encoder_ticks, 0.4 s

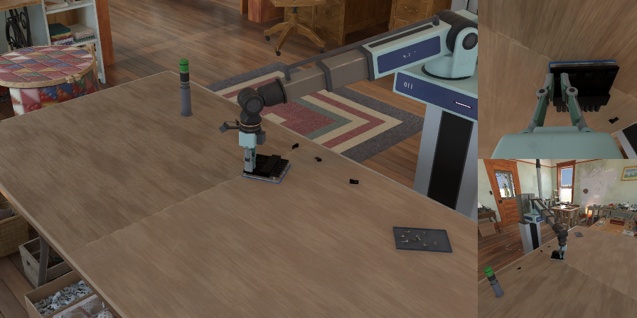R joints 25 78 117 117 1 -77 -143, 668 -280 38, 1 1 -100, -88 -47 -1, 12. Torso joints 685. Base. Camera 1781 977 1040, -56 -66 -50, -76 65 -1
2328,2930,117,117,2057,1170,425,12,685,0,0,2048

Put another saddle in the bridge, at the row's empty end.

2329,2929,117,117,2057,1172,424,27,685,0,0,2048
